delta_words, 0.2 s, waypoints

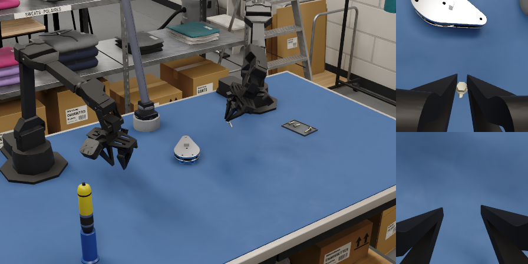R -225 876 1519, 9 98 16, 86 0 -51, 40. L 115 901 1897, -46 88 6, -26 -20 94, 10. Camera 1016, 0 45 89, 100 -1 0

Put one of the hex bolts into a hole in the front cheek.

R right 0 tipaway 0 L left 32 up 2 near 14 tipnear 4 cw 2 tipleft 6 close 4
